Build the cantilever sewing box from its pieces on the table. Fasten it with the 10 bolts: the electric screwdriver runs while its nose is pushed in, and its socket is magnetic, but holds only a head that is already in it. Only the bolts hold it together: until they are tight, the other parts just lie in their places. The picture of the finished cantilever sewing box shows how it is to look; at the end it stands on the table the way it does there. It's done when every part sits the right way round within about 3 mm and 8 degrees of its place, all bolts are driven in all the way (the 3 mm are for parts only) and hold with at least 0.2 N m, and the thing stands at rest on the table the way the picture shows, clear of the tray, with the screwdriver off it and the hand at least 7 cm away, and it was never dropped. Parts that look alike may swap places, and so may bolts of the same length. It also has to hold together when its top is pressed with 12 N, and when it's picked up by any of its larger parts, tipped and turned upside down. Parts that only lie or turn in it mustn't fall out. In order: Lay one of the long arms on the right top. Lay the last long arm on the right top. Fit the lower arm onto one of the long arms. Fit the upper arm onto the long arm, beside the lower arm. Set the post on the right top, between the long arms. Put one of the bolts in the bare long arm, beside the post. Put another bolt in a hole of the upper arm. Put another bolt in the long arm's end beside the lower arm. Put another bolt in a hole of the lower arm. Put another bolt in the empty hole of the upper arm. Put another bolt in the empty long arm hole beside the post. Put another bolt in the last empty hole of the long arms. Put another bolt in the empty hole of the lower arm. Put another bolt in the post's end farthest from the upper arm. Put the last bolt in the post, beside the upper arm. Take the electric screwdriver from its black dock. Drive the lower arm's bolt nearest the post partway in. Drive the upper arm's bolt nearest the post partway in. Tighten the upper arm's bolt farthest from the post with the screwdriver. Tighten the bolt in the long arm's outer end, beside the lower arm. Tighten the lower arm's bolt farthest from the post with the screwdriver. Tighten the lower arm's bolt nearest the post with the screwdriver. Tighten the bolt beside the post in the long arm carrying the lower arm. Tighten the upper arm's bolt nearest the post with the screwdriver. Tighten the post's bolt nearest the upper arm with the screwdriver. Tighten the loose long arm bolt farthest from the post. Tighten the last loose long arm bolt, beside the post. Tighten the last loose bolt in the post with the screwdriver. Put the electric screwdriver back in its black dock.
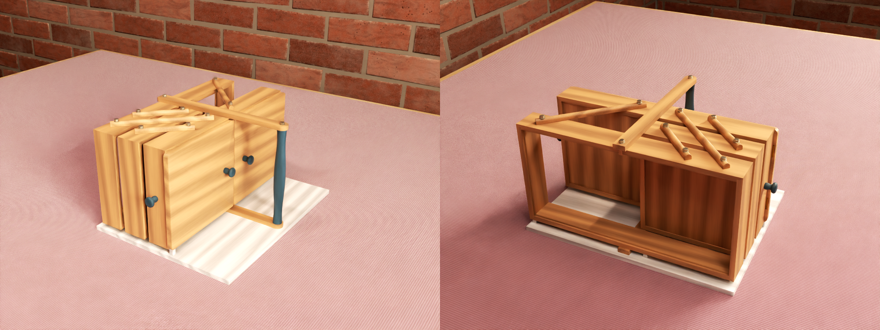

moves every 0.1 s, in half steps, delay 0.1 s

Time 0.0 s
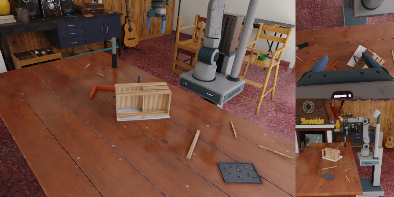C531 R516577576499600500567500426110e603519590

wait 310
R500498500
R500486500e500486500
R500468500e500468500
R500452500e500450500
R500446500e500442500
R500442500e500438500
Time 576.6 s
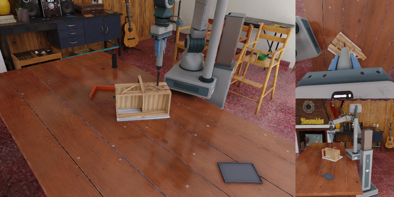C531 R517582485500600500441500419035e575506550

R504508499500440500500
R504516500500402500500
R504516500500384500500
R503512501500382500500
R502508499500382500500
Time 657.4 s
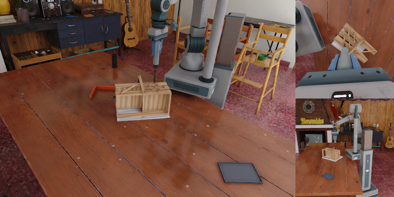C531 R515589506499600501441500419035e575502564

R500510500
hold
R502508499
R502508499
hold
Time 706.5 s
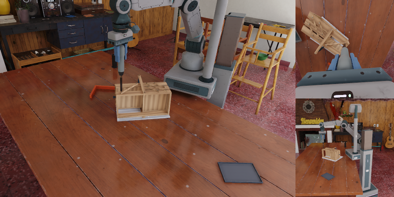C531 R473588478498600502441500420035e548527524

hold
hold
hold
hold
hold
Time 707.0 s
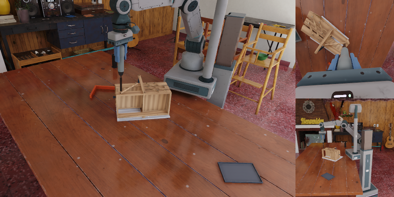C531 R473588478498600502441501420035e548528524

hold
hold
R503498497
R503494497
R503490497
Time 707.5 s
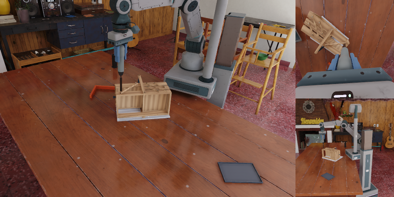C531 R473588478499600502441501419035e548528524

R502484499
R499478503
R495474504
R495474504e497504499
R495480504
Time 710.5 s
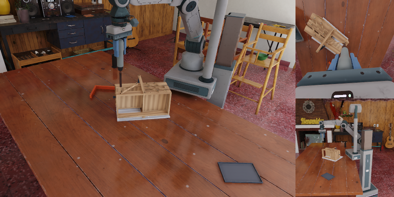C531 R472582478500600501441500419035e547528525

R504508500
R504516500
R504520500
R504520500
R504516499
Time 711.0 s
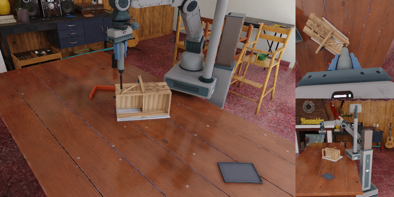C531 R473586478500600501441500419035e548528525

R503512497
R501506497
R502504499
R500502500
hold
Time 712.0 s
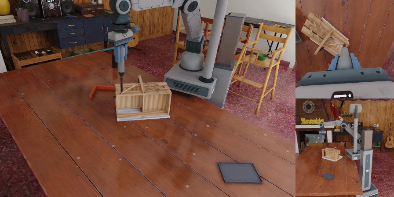C531 R473588477499600501441500419035e548528524

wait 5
R500508500
R500510500
R500510500
hold
R500510500
hold
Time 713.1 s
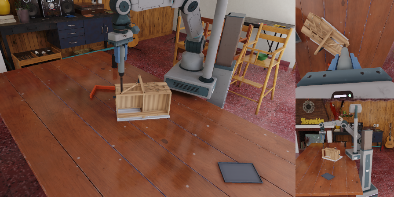C531 R473589477499600501441500419035e548528524

hold
hold
hold
hold
R502510499
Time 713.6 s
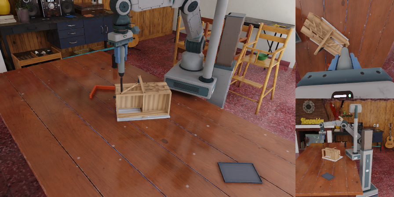C531 R473589477499600501441500419035e548528524

hold
hold
R500510500
hold
hold
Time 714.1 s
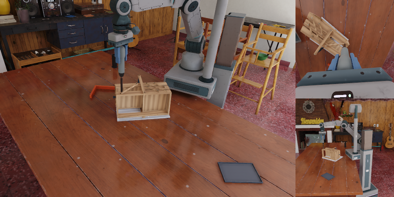C531 R474589477499600501441500419035e548528524

hold
R500510500
hold
R498510501
hold
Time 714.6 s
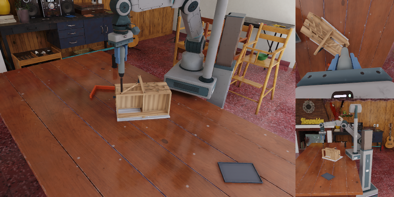C531 R473590477499600501441500419035e548528524

R500510500
hold
hold
R500510500
hold
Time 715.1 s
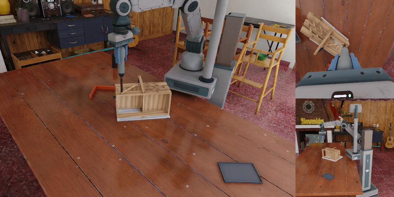C531 R473590477499600501441500419035e548528524

hold
hold
hold
hold
hold
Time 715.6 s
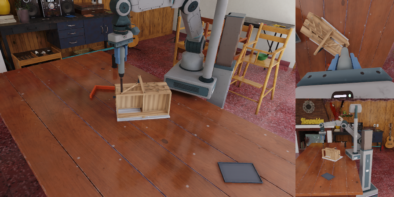C531 R473590477499600500441500419035e548528524

hold
hold
hold
hold
hold
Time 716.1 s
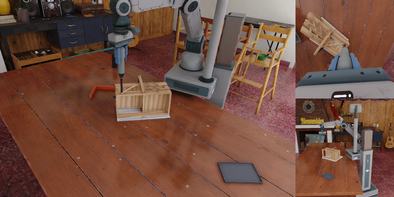C531 R473590477499600501441500419035e548528524

hold
hold
hold
hold
hold
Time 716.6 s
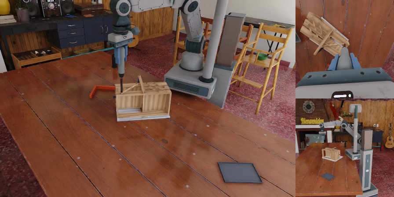C531 R473590477499600501441500419035e548528524

hold
hold
hold
hold
hold
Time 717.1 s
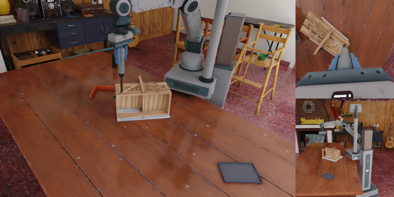C531 R473590477499600501441500419035e548528524

hold
hold
hold
hold
hold
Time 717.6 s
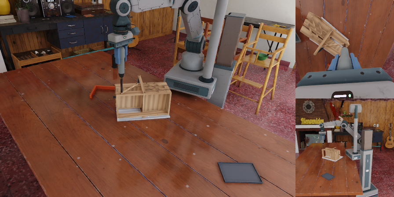C531 R473590477499600501441500419035e548528524

hold
hold
hold
hold
hold
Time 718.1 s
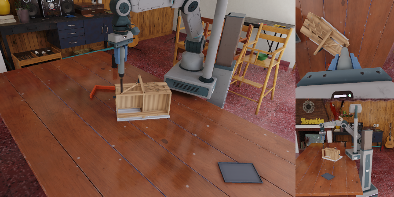C531 R473590477499600501441500419035e548528524

hold
hold
hold
hold
hold
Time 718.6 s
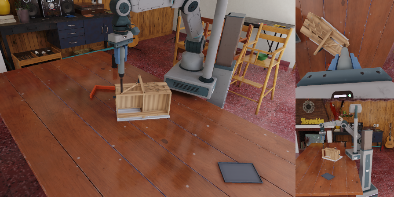C531 R473590477499600501441500419035e548528524

hold
hold
hold
hold
hold
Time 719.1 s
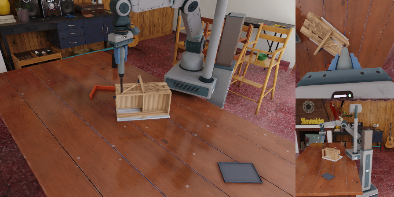C531 R473590477499600501441500419035e548528524

hold
hold
hold
hold
hold
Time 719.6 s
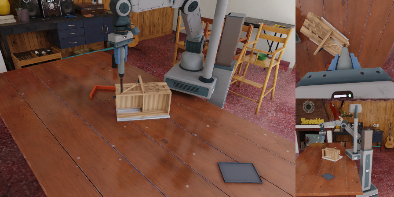C531 R473590477499600501441500419035e548528524

hold
hold
hold
hold
hold
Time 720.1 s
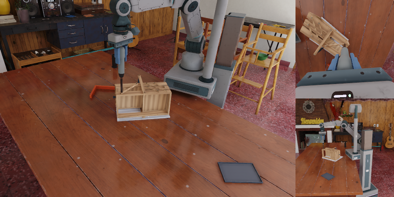C531 R473590477499600501441500419035e548528524

hold
hold
hold
hold
R500490500
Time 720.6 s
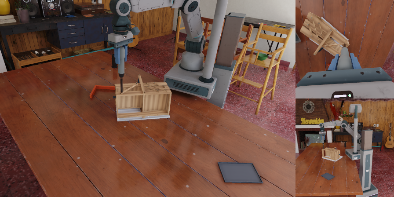C531 R473590477499600501441500419035e548528524

R500462500
R501446502
R503444501
R509468512
R520490531
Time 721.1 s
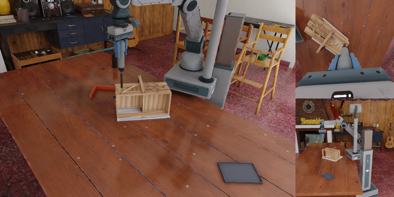C531 R474581477499600501441500419035e548527526

R536498557
R551500575e561440550
R556502582
R556502582
R545500571
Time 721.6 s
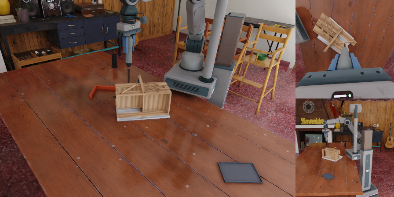C531 R484582493499600500441500419035e562513539

R531498550
R517500528
hold
R501498504
hold
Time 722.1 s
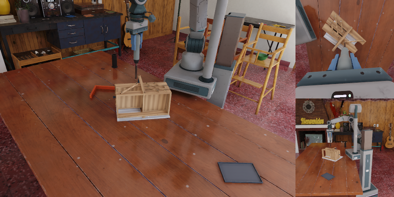C531 R490582502500600501441500419035e565509546

hold
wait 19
R502498499
R504506499
R505514496
R506522498
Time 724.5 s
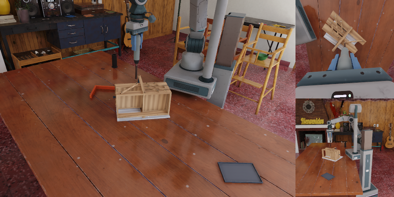C531 R490584502499600501441500419035e565509546

R506522500
R504520500
R502514499
R500508500
R500506500e504504492
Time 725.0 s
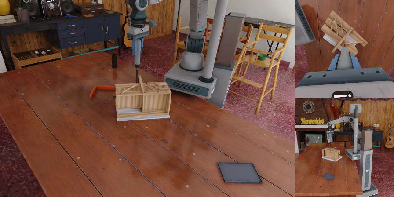C531 R491588502500600501441500419035e565509545

hold
R500506500
hold
hold
R502506499
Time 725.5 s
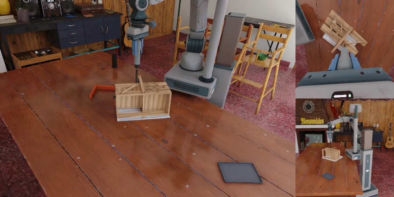C531 R491588502499600501441500419035e566509544

hold
hold
hold
hold
hold
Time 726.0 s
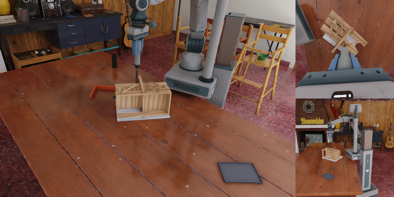C531 R491589502499600501441500419035e566510544

hold
hold
R500506500
R500510500
hold
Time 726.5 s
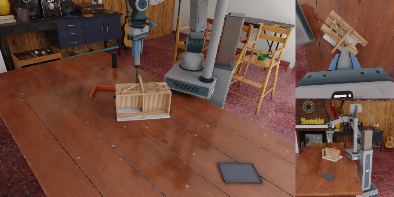C531 R491589502499600501441500419035e566510544

R502508499
hold
hold
R500506500
hold
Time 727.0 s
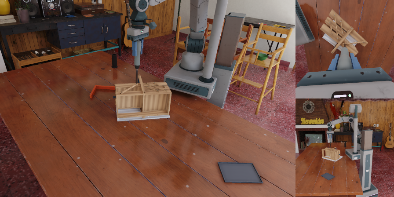C531 R491589502499600501441500419035e566510544

R500508500
hold
hold
hold
R503508501
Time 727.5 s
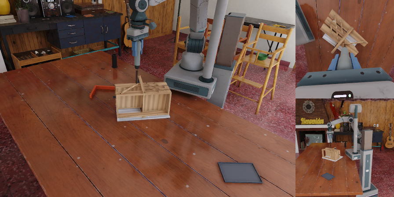C531 R491589502499600501441500419035e566510544

hold
R503508501
hold
R500508500
hold
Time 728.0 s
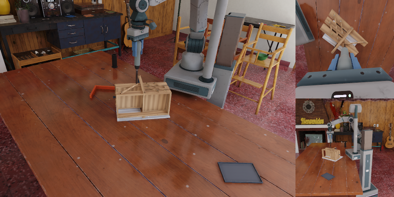C531 R491590502499600501441500419035e566510544

hold
hold
R500508500
hold
hold
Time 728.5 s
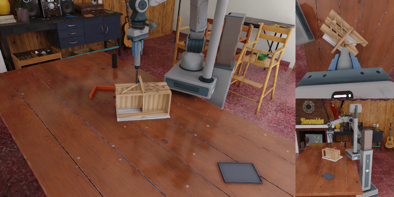C531 R491590502499600501441500419035e566510544

R500508500
hold
hold
hold
R502508499
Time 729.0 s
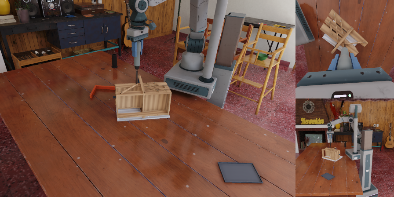C531 R491590502499600501441500419035e565510544

hold
hold
R500508500
hold
hold
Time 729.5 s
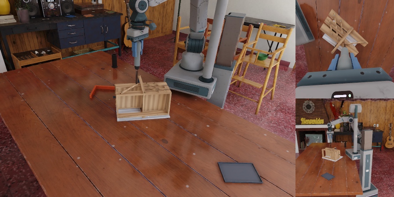C531 R491590502499600501441500419035e565510544

hold
hold
hold
hold
hold
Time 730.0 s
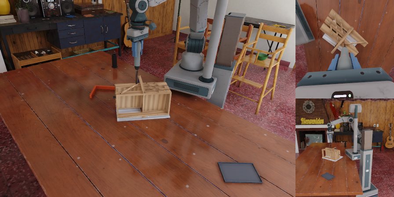C531 R491590502499600501441500419035e565510544

hold
hold
hold
hold
hold
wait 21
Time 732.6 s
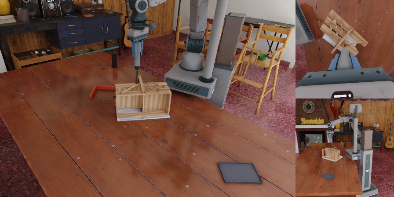C531 R491590502499600501441500419035e565510544

hold
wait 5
R500504500
R502482499
R502454499
R502444499
